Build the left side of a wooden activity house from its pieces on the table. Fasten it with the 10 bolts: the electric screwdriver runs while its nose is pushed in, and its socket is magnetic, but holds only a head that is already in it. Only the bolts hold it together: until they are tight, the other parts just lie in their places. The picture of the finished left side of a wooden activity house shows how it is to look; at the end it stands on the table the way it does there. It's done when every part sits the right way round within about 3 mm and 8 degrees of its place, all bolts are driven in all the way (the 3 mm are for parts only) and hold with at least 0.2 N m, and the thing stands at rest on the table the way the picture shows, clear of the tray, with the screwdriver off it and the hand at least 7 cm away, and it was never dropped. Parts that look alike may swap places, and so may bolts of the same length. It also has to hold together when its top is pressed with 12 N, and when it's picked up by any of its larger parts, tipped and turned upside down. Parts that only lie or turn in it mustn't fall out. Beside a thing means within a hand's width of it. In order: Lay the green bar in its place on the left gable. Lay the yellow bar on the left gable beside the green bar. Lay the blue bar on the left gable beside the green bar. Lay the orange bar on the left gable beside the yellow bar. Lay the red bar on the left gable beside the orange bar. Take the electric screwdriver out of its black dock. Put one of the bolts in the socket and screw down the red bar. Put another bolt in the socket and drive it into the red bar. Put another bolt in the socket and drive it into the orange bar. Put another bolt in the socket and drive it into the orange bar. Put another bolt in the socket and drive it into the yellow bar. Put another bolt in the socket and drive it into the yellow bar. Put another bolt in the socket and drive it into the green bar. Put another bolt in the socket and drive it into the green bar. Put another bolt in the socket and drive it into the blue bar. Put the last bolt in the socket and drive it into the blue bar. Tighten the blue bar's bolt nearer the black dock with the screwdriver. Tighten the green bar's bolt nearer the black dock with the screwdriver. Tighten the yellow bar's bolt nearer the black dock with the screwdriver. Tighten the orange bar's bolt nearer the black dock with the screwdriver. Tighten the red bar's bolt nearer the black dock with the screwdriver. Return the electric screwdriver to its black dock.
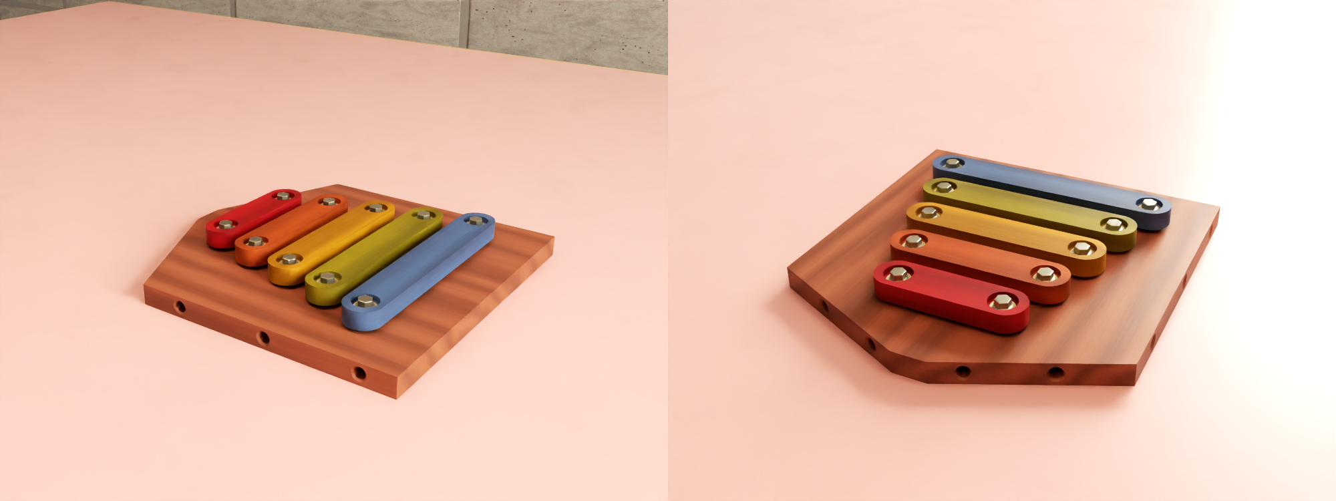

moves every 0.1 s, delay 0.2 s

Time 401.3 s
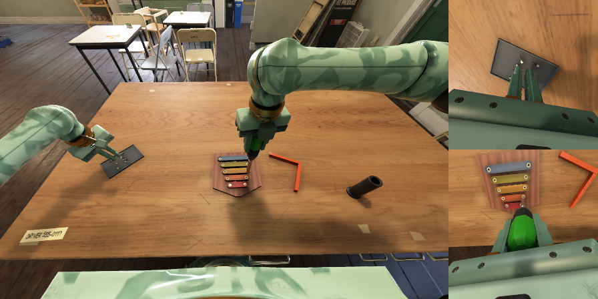C552 R518583313500600501598500518034e590526300 L391618331510599514451517414007e369566253

L476501505492455502500
L480502503494464503500
L486503502496474503500
L492505500498486502500
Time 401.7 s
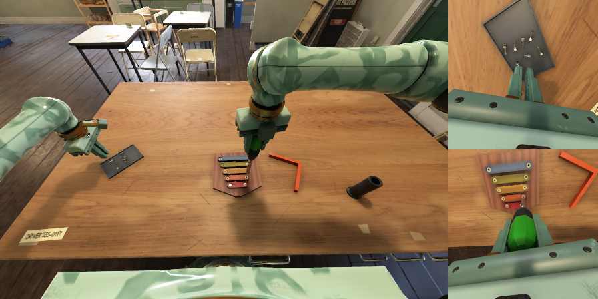C552 R518583313500600501598500518034e590526299 L380618333503600504517503401007e371565259

L497505500
L500504500
L500502500
L500501499
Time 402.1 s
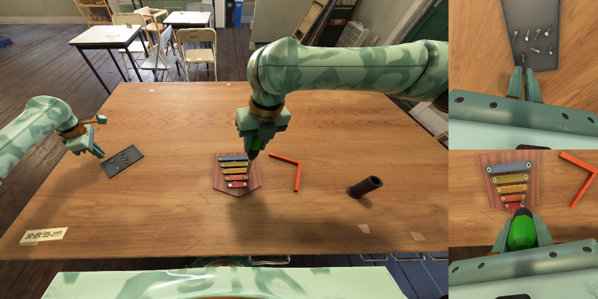C552 R518583313500600501598500518034e590525300 L376620334500600500540500409007e373565261

hold
hold
hold
hold
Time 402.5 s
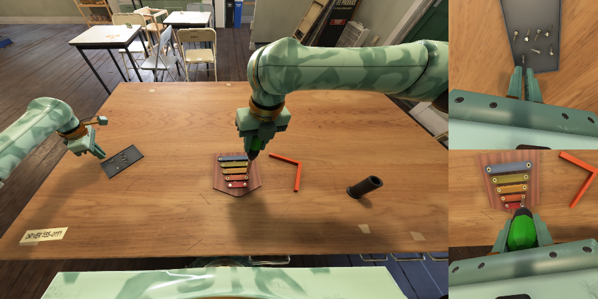C552 R518583313500600501598500518034e590525300 L376621334500600500540500408007e373565261

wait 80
R500499499 L500500500500499500500
R500502499 L501504500500495500500
R500506499 L501509500500491500500
R501510499 L501515499500487500500
R501512500 L500518499500485500500
R501511499 L500516499500488500500
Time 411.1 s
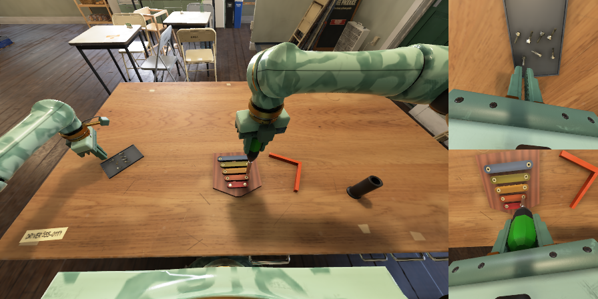C552 R518585313500600501598500518034e590527300 L377624334500600500548500412007e373566262

R500508499 L501512499500493500500
R500505499 L501509499
R500502499 L500508499
R500500500 L500506499
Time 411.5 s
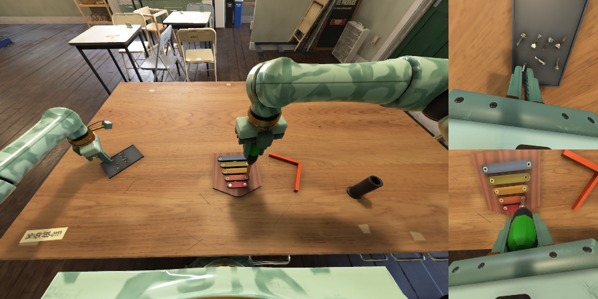C552 R518589313500600501598500518034e590530300 L377630334500600500560500420007e375568262

L500504499
R499498500
R499498499
R499498498
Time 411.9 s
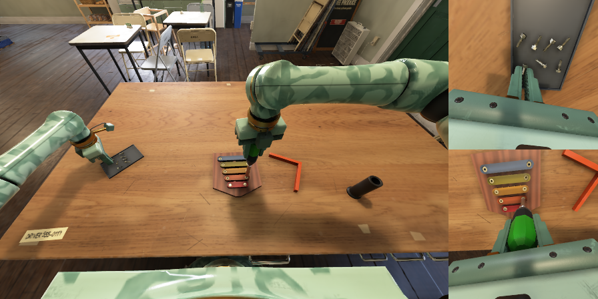C552 R518590314500600501598500518034e590531300 L377632334500600500560500420007e375569262

R501499497
R502499498
R502499500
R501498502
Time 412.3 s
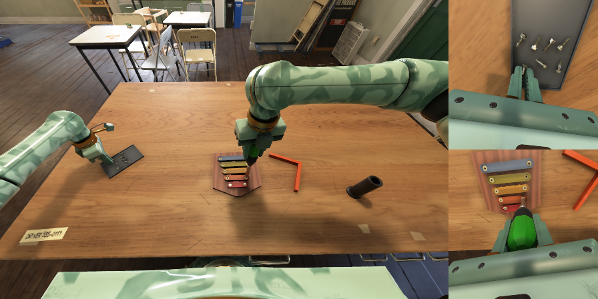C552 R518590313500600501598500518034e590530300 L377632334500600500560500420007e375569262

hold
R499499500
hold
R499499499
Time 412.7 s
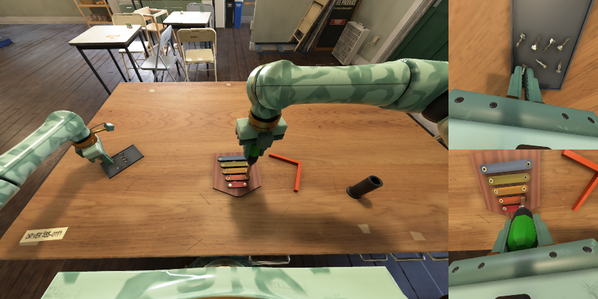C552 R519590313500600501598500518034e590531300 L377632334500600500560500420007e375569262

hold
hold
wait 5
L500501500500500500493
R499499500
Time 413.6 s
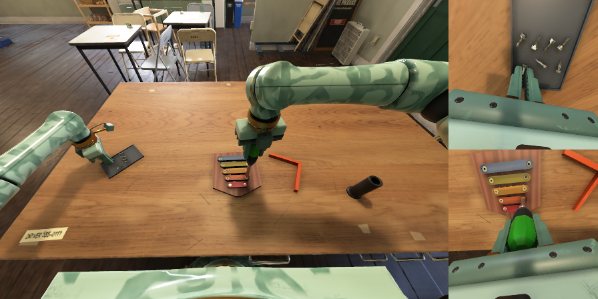C552 R518590313500600501598500518034e590531300 L377632334500600500560500420007e375569262

R499500500
R499501500
R500502500
R500503500
